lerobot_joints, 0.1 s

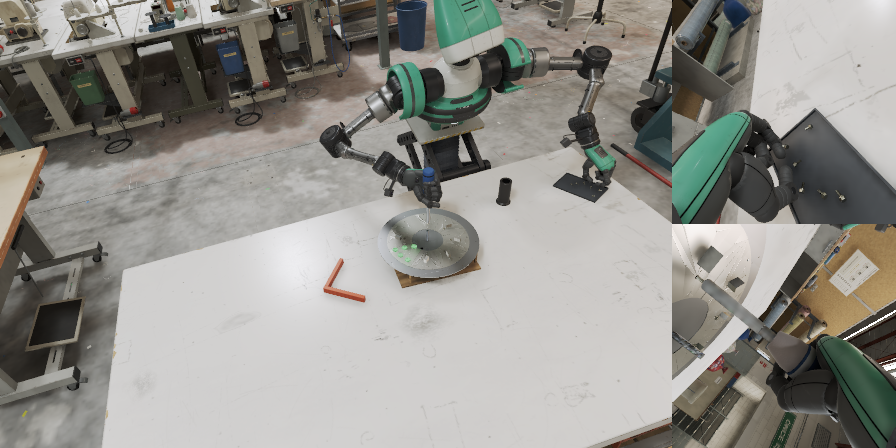R joints 2 62 16 120 95 -25 -122, 593 -316 185, 99 -9 -7, 8 99 -14, 0, tips 35 64 103, 20 37 69, 5 36 68, -9 32 65, -21 30 63. L joints 93 76 -93 121 44 -67 76, 527 302 13, -1 0 -100, -95 -32 1, 2, tips 18 -35 106, 19 -60 108, 6 -43 74, -10 -40 66, -21 -39 60. Torso joints 148. Base. Camera 1562 -770 1064, -75 12 -66, 26 96 -13
{"right_j1.pos": 1.6, "right_j2.pos": 62.0, "right_j3.pos": 15.7, "right_j4.pos": 119.9, "right_j5.pos": 95.2, "right_j6.pos": -24.8, "right_j7.pos": -122.2, "right_grip.pos": 0, "right_thumb_x.pos": 35.3, "right_thumb_y.pos": 63.9, "right_thumb_z.pos": 102.5, "right_index_x.pos": 20.4, "right_index_y.pos": 37.2, "right_index_z.pos": 68.7, "right_middle_x.pos": 5.4, "right_middle_y.pos": 35.7, "right_middle_z.pos": 68.5, "right_ring_x.pos": -8.9, "right_ring_y.pos": 31.6, "right_ring_z.pos": 64.7, "right_little_x.pos": -21.0, "right_little_y.pos": 30.0, "right_little_z.pos": 62.8, "left_j1.pos": 93.3, "left_j2.pos": 75.5, "left_j3.pos": -92.8, "left_j4.pos": 121.1, "left_j5.pos": 44.0, "left_j6.pos": -67.1, "left_j7.pos": 76.4, "left_grip.pos": 2, "left_thumb_x.pos": 17.7, "left_thumb_y.pos": -34.6, "left_thumb_z.pos": 106.1, "left_index_x.pos": 18.5, "left_index_y.pos": -59.7, "left_index_z.pos": 107.7, "left_middle_x.pos": 6.1, "left_middle_y.pos": -43.2, "left_middle_z.pos": 74.4, "left_ring_x.pos": -9.8, "left_ring_y.pos": -40.4, "left_ring_z.pos": 66.1, "left_little_x.pos": -21.5, "left_little_y.pos": -39.2, "left_little_z.pos": 59.8, "t1.pos": 148.3, "forward.pos": 0.0, "left.pos": 0.0, "turn_left.pos": 0.0}

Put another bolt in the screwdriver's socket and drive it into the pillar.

{"right_j1.pos": 1.3, "right_j2.pos": 62.0, "right_j3.pos": 16.1, "right_j4.pos": 119.7, "right_j5.pos": 95.6, "right_j6.pos": -25.3, "right_j7.pos": -122.3, "right_grip.pos": 0, "right_thumb_x.pos": 34.2, "right_thumb_y.pos": 65.9, "right_thumb_z.pos": 101.7, "right_index_x.pos": 21.2, "right_index_y.pos": 44.3, "right_index_z.pos": 57.8, "right_middle_x.pos": 4.5, "right_middle_y.pos": 43.8, "right_middle_z.pos": 58.5, "right_ring_x.pos": -9.8, "right_ring_y.pos": 40.7, "right_ring_z.pos": 51.9, "right_little_x.pos": -21.4, "right_little_y.pos": 38.7, "right_little_z.pos": 47.3, "left_j1.pos": 93.2, "left_j2.pos": 75.6, "left_j3.pos": -92.8, "left_j4.pos": 121.2, "left_j5.pos": 44.0, "left_j6.pos": -67.1, "left_j7.pos": 76.4, "left_grip.pos": 2, "left_thumb_x.pos": 17.8, "left_thumb_y.pos": -33.8, "left_thumb_z.pos": 106.2, "left_index_x.pos": 18.1, "left_index_y.pos": -59.8, "left_index_z.pos": 108.0, "left_middle_x.pos": 5.7, "left_middle_y.pos": -43.5, "left_middle_z.pos": 73.7, "left_ring_x.pos": -10.1, "left_ring_y.pos": -40.7, "left_ring_z.pos": 65.9, "left_little_x.pos": -21.4, "left_little_y.pos": -39.2, "left_little_z.pos": 59.9, "t1.pos": 148.4, "forward.pos": 0.0, "left.pos": 0.0, "turn_left.pos": 0.0}
